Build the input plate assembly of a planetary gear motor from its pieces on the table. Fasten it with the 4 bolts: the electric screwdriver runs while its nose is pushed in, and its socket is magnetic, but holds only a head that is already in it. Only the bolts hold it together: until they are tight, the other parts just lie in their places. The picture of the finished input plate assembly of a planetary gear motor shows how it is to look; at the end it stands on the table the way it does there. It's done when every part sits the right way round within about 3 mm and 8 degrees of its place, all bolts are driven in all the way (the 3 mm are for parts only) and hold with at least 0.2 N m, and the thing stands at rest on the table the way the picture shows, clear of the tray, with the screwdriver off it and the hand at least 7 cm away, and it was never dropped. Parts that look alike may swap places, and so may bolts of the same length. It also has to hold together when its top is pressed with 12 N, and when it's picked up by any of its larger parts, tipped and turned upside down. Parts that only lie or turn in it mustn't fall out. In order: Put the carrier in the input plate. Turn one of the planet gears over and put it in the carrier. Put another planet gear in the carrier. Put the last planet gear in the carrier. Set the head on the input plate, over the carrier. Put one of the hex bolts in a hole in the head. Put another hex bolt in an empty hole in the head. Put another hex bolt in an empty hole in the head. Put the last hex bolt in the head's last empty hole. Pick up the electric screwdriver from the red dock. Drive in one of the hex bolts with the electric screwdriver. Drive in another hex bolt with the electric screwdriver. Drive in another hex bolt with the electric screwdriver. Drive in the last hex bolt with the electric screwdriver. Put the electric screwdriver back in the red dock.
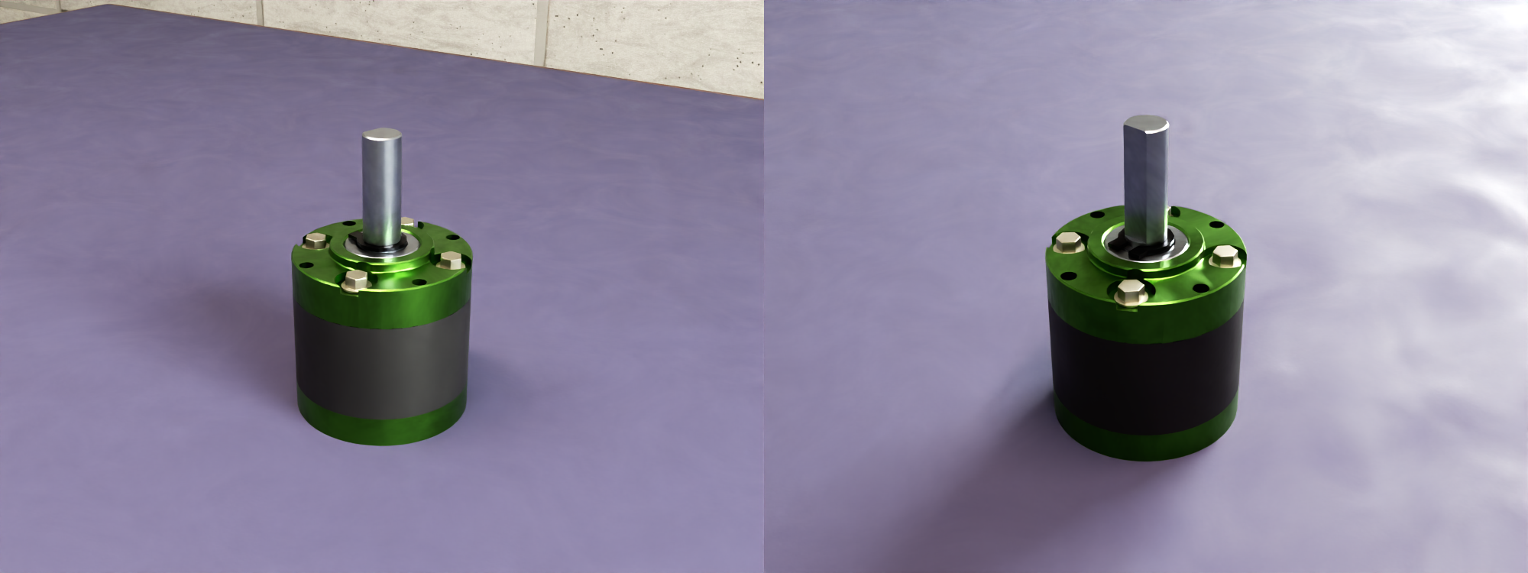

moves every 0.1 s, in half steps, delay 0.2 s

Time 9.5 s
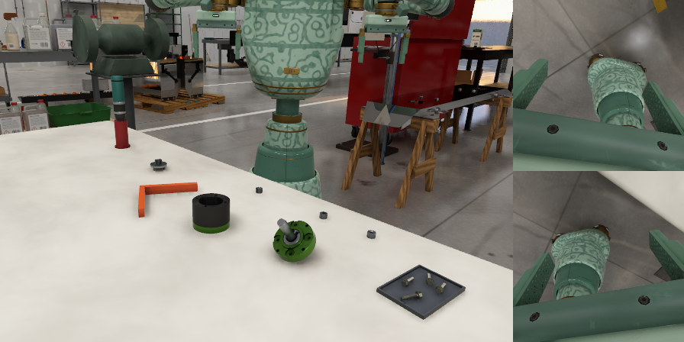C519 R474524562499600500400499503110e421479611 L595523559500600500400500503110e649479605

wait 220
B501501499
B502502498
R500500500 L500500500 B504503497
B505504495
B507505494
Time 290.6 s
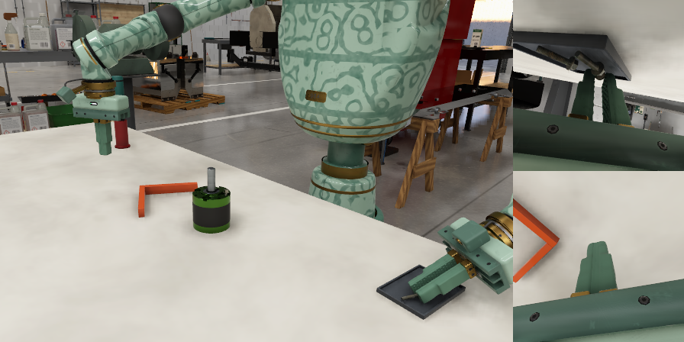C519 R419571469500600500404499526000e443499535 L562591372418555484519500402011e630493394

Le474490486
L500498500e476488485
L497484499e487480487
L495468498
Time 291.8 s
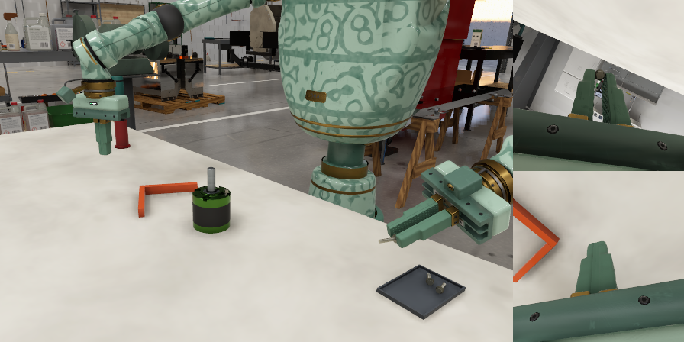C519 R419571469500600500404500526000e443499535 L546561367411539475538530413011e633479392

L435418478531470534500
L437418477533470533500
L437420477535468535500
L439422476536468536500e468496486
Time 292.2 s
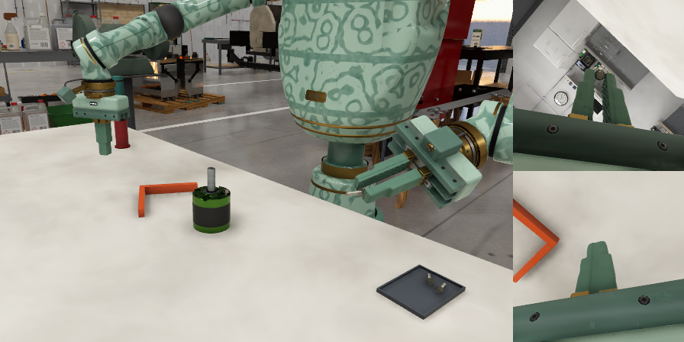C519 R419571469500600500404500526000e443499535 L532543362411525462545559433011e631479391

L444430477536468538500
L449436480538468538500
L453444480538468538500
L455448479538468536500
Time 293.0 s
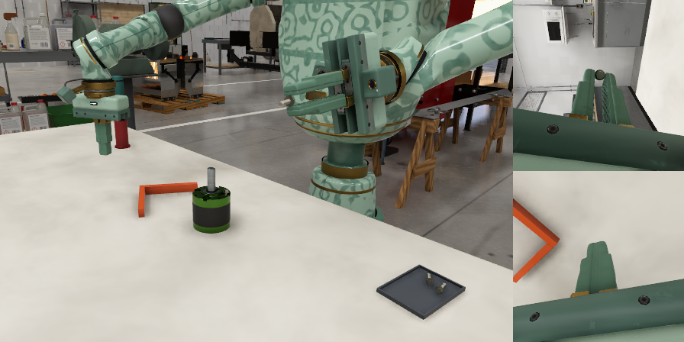C519 R419572469500600500404499527000e443500535 L509517353428510431515599499011e614481385

L463486502539468533500
L466492505539468533500
L467496509539468533500e436524503
L467500515538468531500
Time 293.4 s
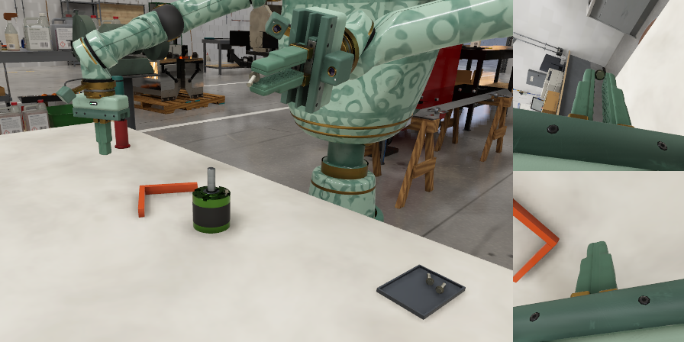C519 R419571469500600500404499527000e443500535 L500514352443516419485595529011e601486384

L467508526539466529500
L464514538543466526500
L465522546544464525500
L467530551544464525500e421540535
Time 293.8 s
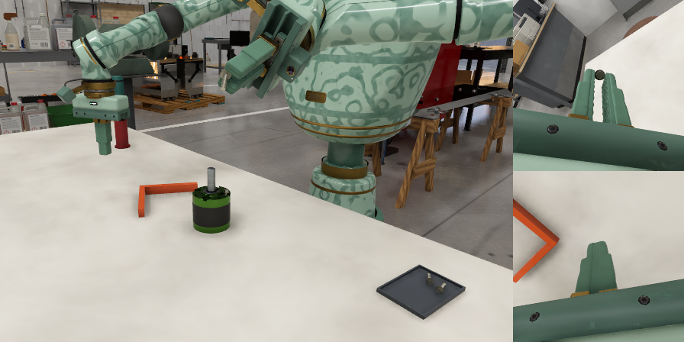C519 R419571469499600500404499526000e443500535 L493515358459531414456576548011e585494387

L469534557542466524500
L470536561539466521500
L471540571537468515500
L473542581537470509500e432542561
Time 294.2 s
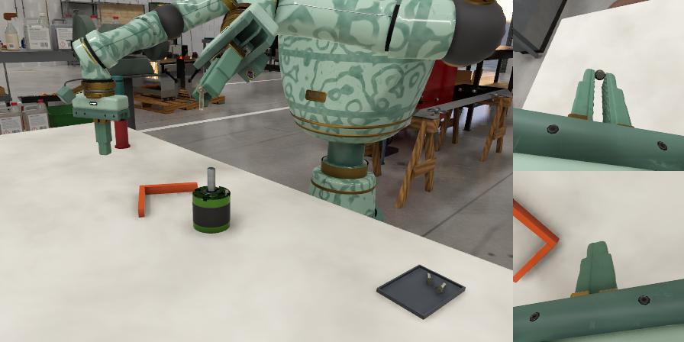C519 R419571469500600500404499526000e443499535 L486523370475553419431548553011e569503396

L477546588536472507500
L479548594536472507500
L481550593535472505500
L482554595535472503500e456528574
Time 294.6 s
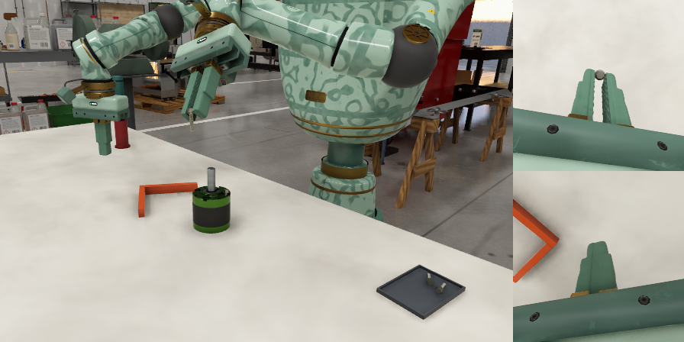C519 R419571469500600500404499526000e443500535 L480533388487573432417529547011e555513411

L486552594530476500500
L492550594526482495500
L496552592525484493500
L498554592523484494500
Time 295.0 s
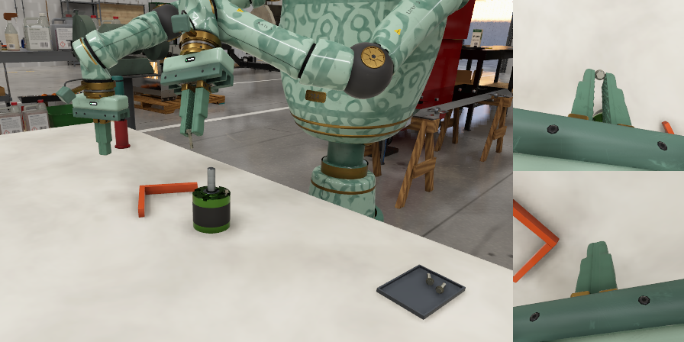C519 R419571469500600500404500526000e443499535 L477545409499587450409520537011e546519427

L499556591523486492500
L501558589523486492500e484504546
L499556564520488495500
L495552534514492497500
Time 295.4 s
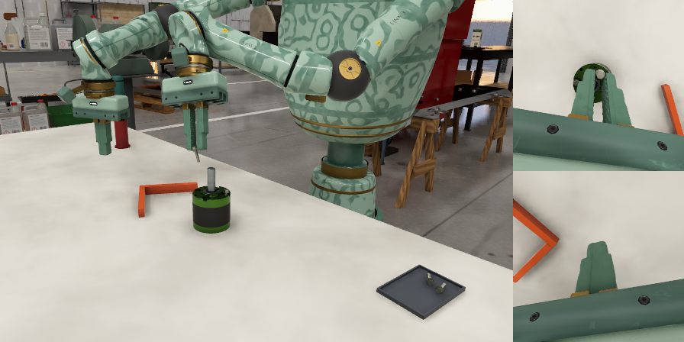C519 R419571469500600500404500526000e443500535 L476558429509594466406519529011e542521441

L492542507510496499500
L494530489
L495516485
hold
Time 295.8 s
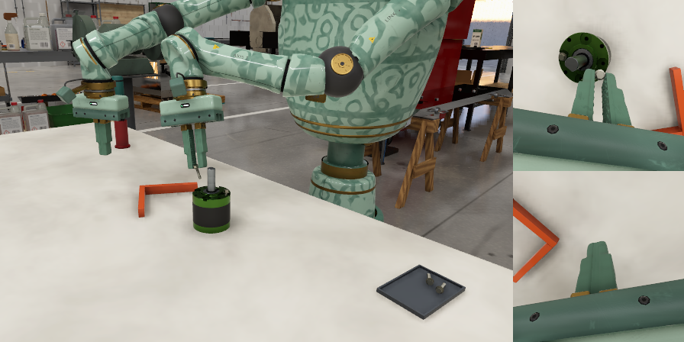C519 R419571469500600500404500526000e443499535 L475567432512596474406519527011e540519440

hold
L502500499
hold
hold
hold
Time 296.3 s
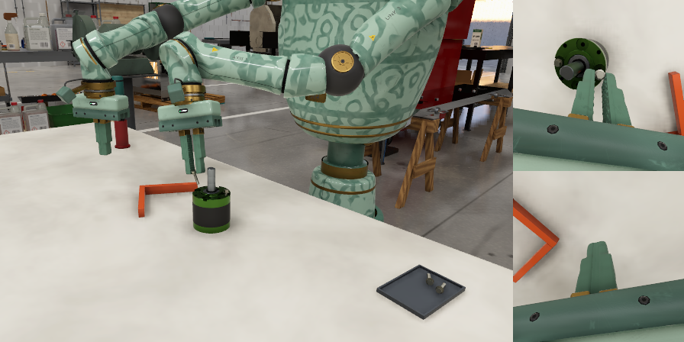C519 R419571469500600500404500526000e443500535 L475568431512596474406519527011e540519440

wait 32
L500500500
L500506500
L502510499503498501500
L502510499
L500510500
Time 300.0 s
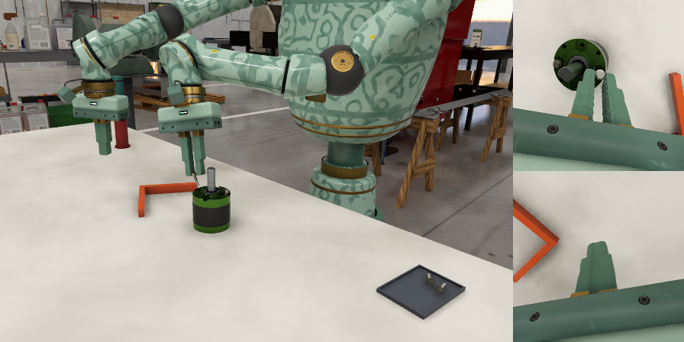C519 R419571469500600500404500526000e443500535 L475569431511596474405518527011e541519439

L500508500
L502506499
L502504499
L501504502
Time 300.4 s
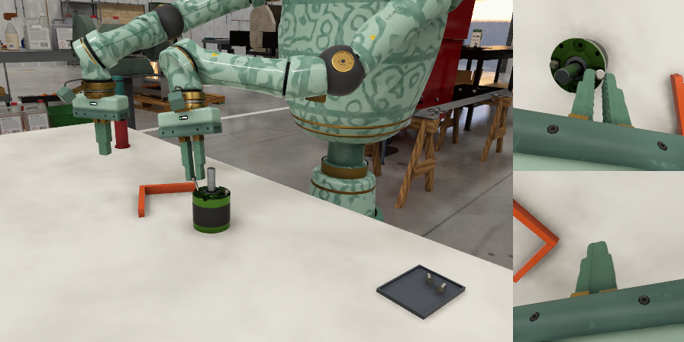C519 R419571469500600500404500526000e443500535 L475572431511596475405518526011e541519439

hold
L500500500
L499502498
L499502498496500506500
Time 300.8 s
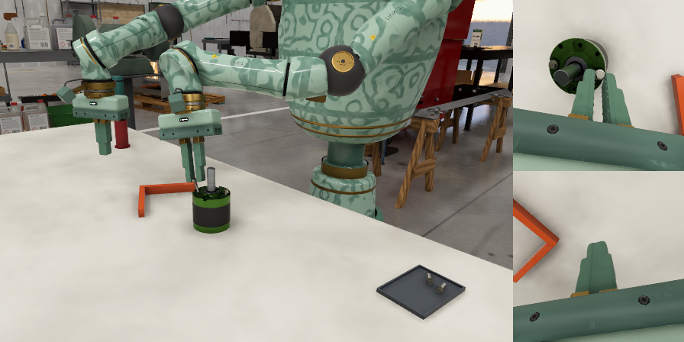C519 R419571469500600500404500526000e443500535 L475572431511596475405518526011e541519439

L502502499488500515500
L504500501484500522500
L505500502483500525500
L505500502484500522500
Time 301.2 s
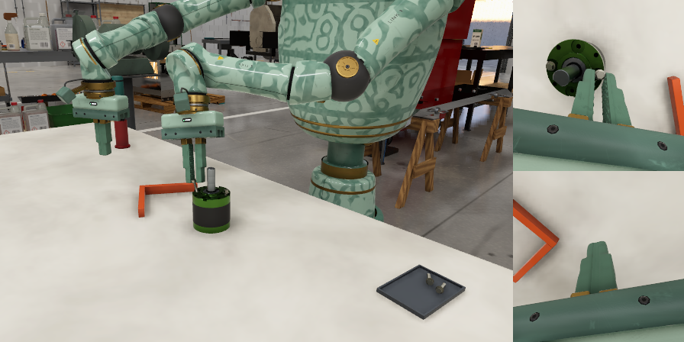C519 R419571469500600500404500526000e443500535 L475572431502595468404510525011e545523438

L505502502489500517500
L503502503493500511500e516508490
L503500503496500506500
L503498501498500501500
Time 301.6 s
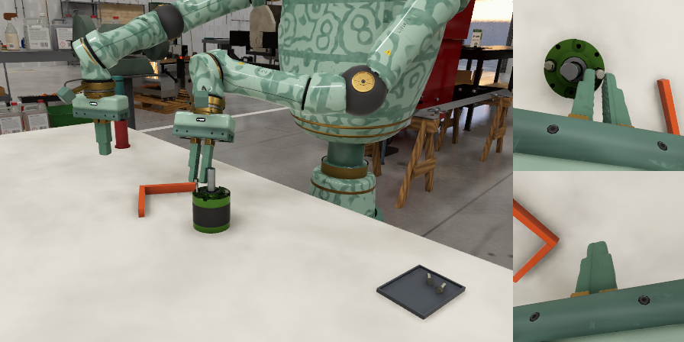C519 R419571469500600500404500526000e443499535 L476573431489591459403500525011e551528436

hold
hold
hold
hold
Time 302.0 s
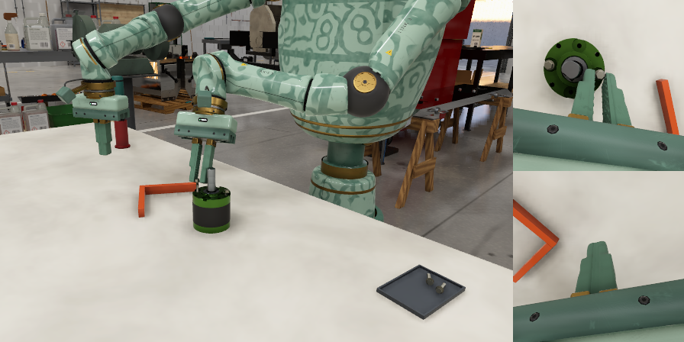C519 R419571469500600500404500526000e443499535 L476573431489590459403499525011e552528436

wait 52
L500500500
L500502500500500500514
L501502502500500500506
L503502501
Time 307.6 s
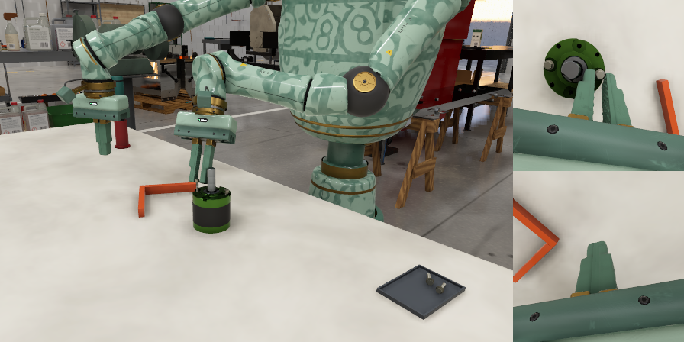C519 R419571469500600500404500526000e443499535 L476573431489590459403499525011e551528436

hold
hold
hold
L500498500
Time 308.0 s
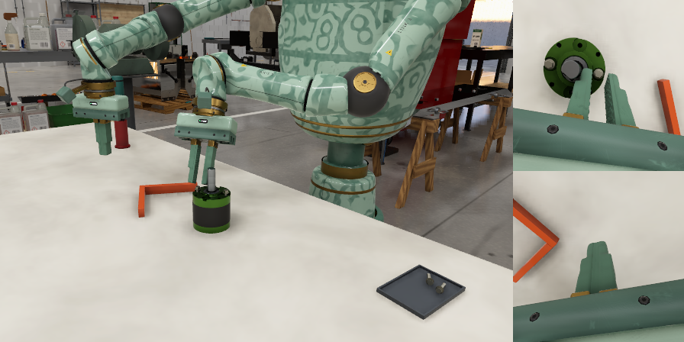C519 R419571469500600500404500526000e443499535 L476573431489590459403500525017e552528436

L501490502502500499500
L502476506506500498500
L504468499509500497500
L508470480513502495517
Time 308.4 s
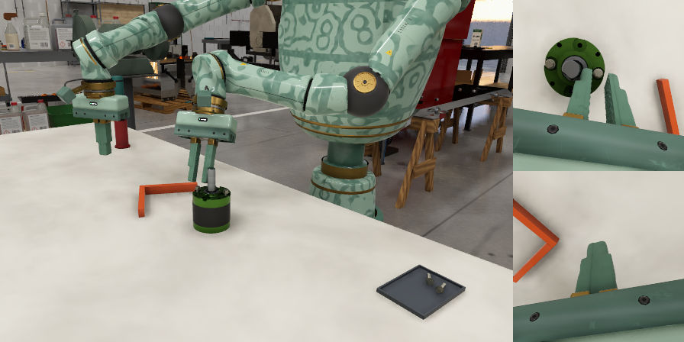C519 R419571469500600500404500526000e443499535 L476571432489591460403500525017e551528436

L511476452517502494500
L515484427519500494500e509484452
L516484410521500493500
L521484406523500492500
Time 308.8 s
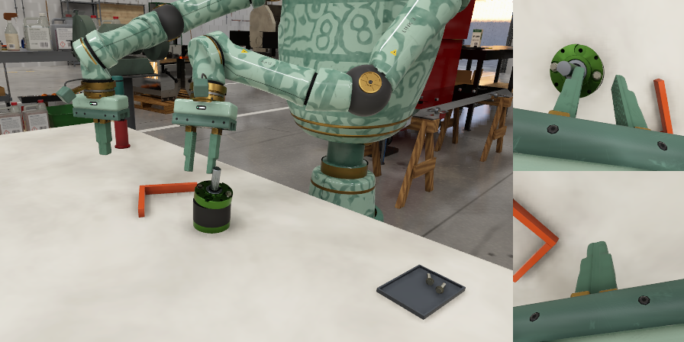C519 R419571469500600500404500527000e443499535 L478565423492596472403500526033e552526431

L530486414523500494500
L540488421523500494500
L556492430525502493500
L570494440523502494500
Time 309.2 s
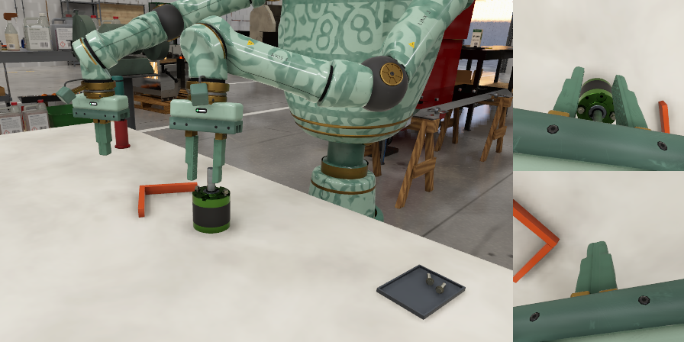C519 R419571469500600500404500526000e443499535 L484563404498599490403500526034e556522420

L579498448523500492500
L583498453523500492500
L586500454523502492500e558492455
L588500455523502492500e564480446
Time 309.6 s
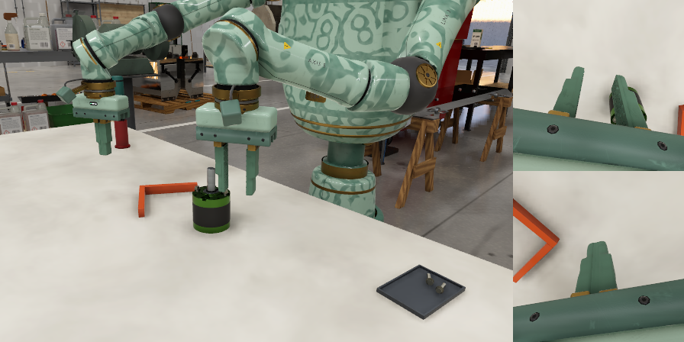C519 R419571469500600500404500526000e443499535 L501562392502600508404500527034e566522412

L589502457523500492500e568472445
L593506462521500493500
L594512472523500492500
L595516482523500492500
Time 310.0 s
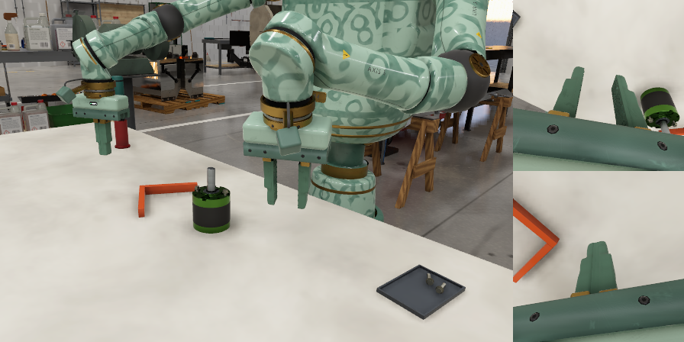C519 R419571469500600500404500526000e443500535 L520563383507597524404500528034e581518401

L595522493523500492500e566482477
L594526504525502492500
L594528510526502491500
L596532514525500492500
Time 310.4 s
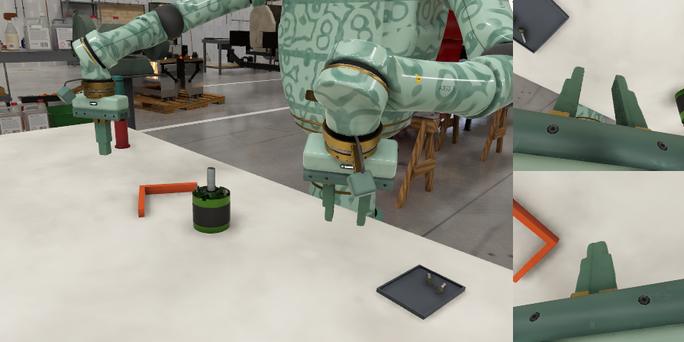C519 R419571469500600500404500526000e443499535 L541567381512591541404500529034e595515397

L594530514523500492500
L590530516523502492500
L583534514521502493500
L574542513519500494500
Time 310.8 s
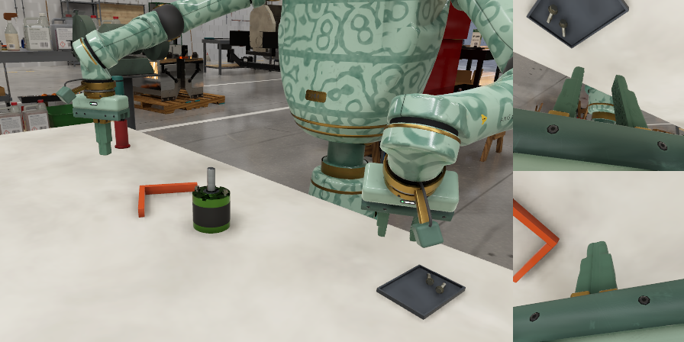C519 R419571469500600500404500526000e443499535 L561574384517581556404500530034e607515398

L551542508513500495500
L523536505
L507524502
L502512499
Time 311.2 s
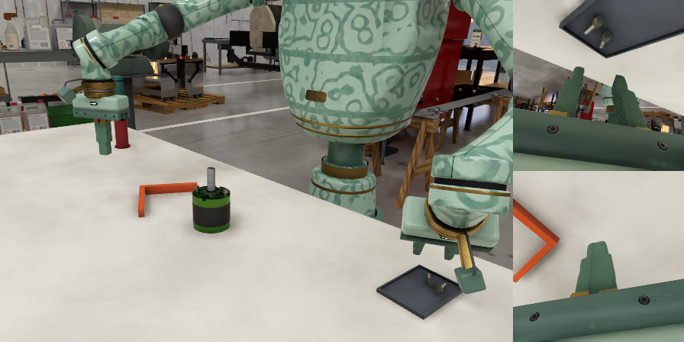C519 R419571469500600500404499526000e443499535 L572583386520574564404500530034e608517400

L502504499500500500500
hold
hold
hold
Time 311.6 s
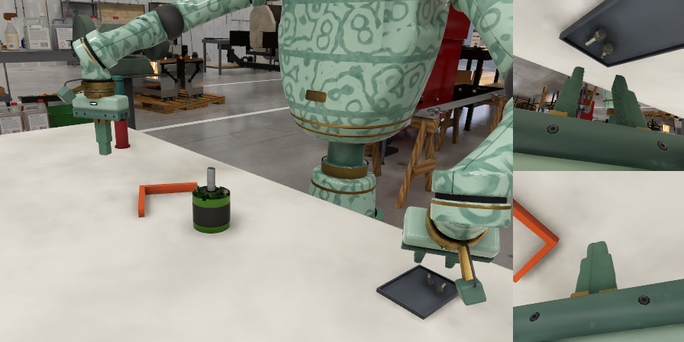C519 R419571469500600500404499526000e443499535 L573585386520574564404500530034e607518401

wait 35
L500500500500500500476
L500508500
L499518503500502500500
L499522503
L500518500
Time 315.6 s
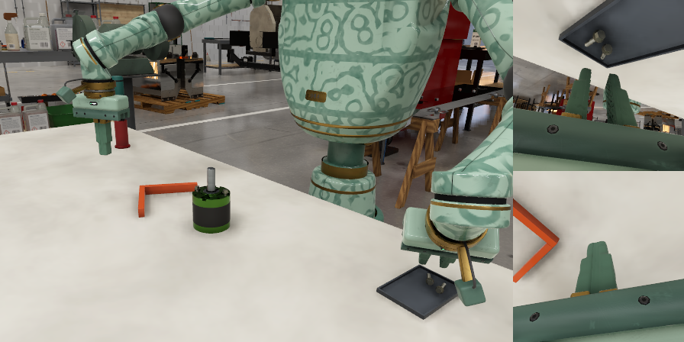C519 R419571469500600500404499526000e443499535 L573586386520574564405500530009e606519401

L500514500
L502510499
L501506502
L501504502
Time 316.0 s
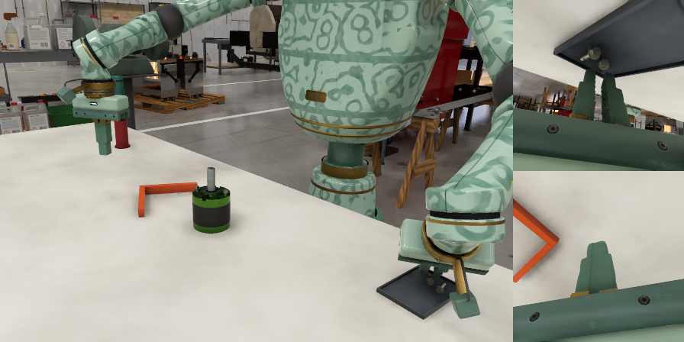C519 R419571469500600500404499526000e443499535 L572590386520574564405500530009e603521402

L500504500
L500502500
hold
hold
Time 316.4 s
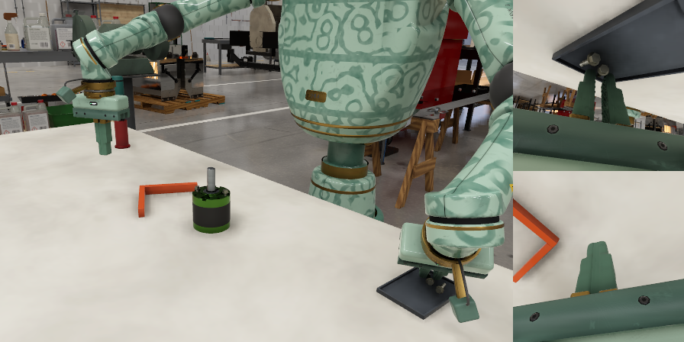C519 R419571469500600500404499526000e443499535 L572591386520574564405500530009e603521402

L502500499500500500491
hold
hold
L501498502
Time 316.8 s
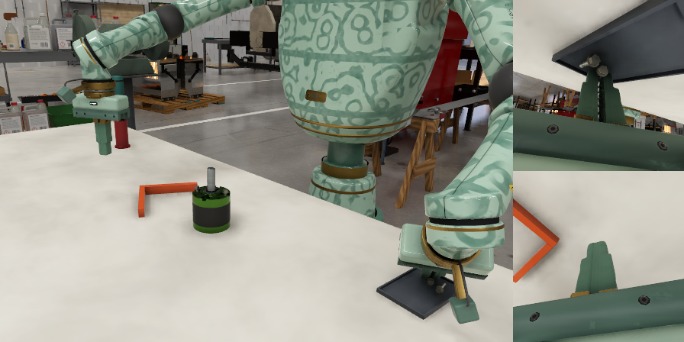C519 R419571469500600500404500526000e443499535 L573591386520574564405500530004e603521402

hold
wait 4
L500498500
L498488501
L498478501500504500500
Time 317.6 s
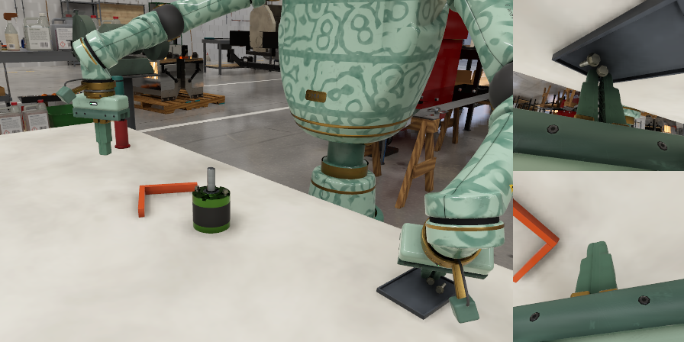C519 R419571469500600500404500526000e443499535 L573591386520574564405500530004e603521402

L501484502500516500500
L503492501500528500500
L503498501500538500500
L503498501500542500500e485496494
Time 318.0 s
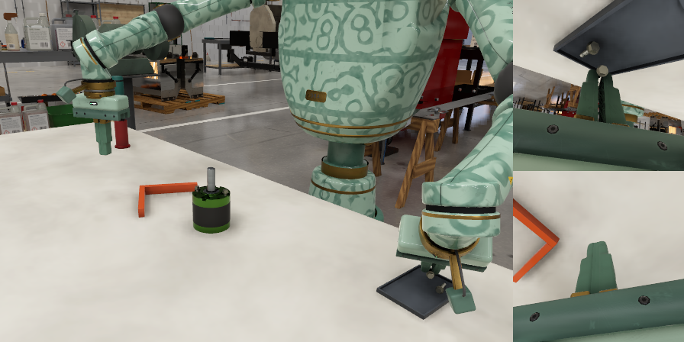C519 R419571469500600500404499526000e443499535 L572588386526574562408500538004e603520401

L503500501500544500500
L503502501500542500500e489492491
L501504502500530500500
L500506500500518500500
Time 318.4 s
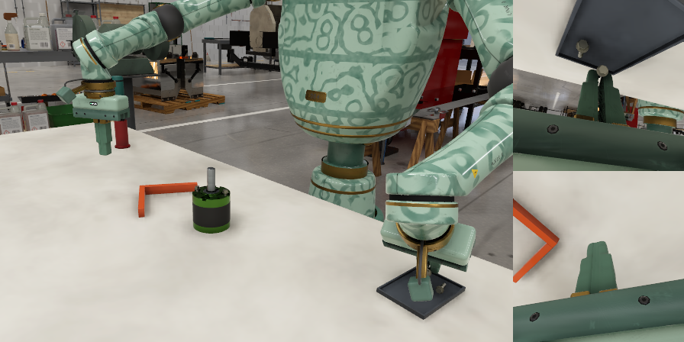C519 R419571469500600500404500526000e443500535 L573588386544574551424500565004e600519400

L500510500500508500500
L498510501
L500508500
L500506500
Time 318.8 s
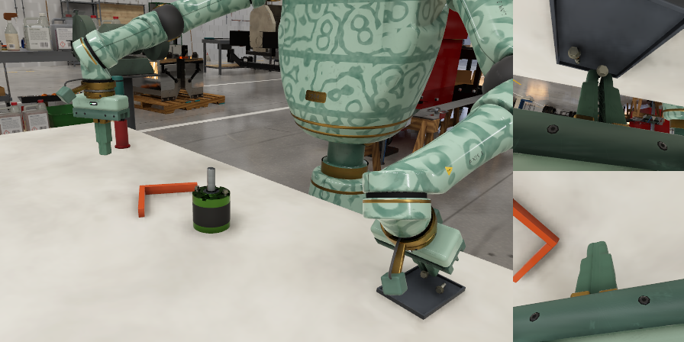C519 R419571469500600500404499526000e443500535 L573590386550574545433500574004e598520401

hold
L502500499500500500514
L502500499500500500513
hold
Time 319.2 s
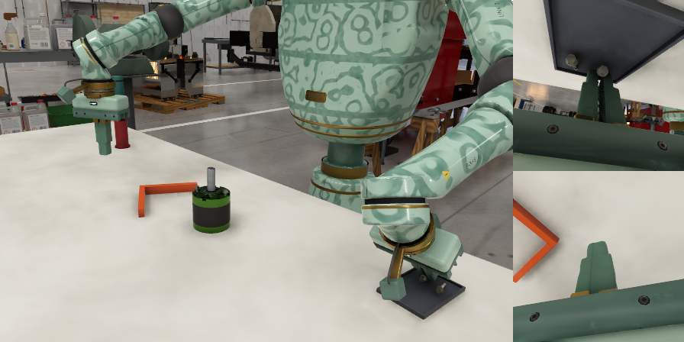C519 R419571469500600500404500526000e443500535 L573591386550574545433500574009e598520401

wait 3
L498498501
L495498498
L491498492
L490500491
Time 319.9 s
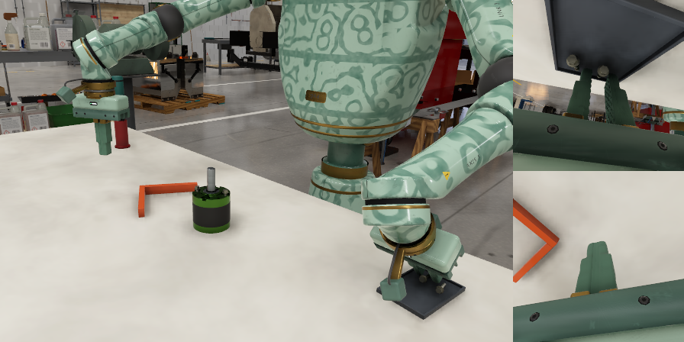C519 R419571469500600500404500526000e443500535 L572591386550574545433500574017e597520401

L494500494
L497500497
hold
L499500498
